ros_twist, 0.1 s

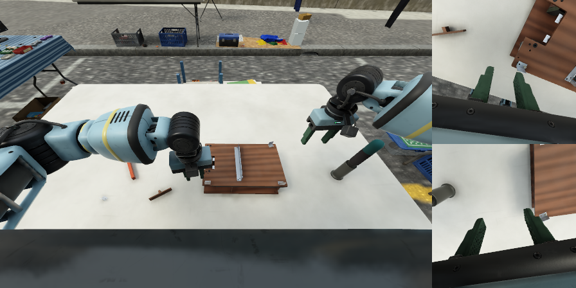R 494 -340 205, 1 0 -100, -6 100 -1, 63. L 387 69 150, 0 0 -100, 17 -98 0, 33. Base. Camera 154 0 613, 62 0 -78, 0 -100 0

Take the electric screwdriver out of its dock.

right_twist: {linear: {x: -0.027, y: -0.199, z: 0.098}, angular: {x: 0.01, y: -0.01, z: 0.29}}
right_gripper: {position: 0.062}
left_twist: {linear: {x: -0.009, y: 0.168, z: 0.028}, angular: {x: 0.00, y: -0.02, z: 1.09}}
left_gripper: {position: 0.033}
cmd_vel: {linear: {x: 0.000, y: 0.000}, angular: {z: 0.00}}
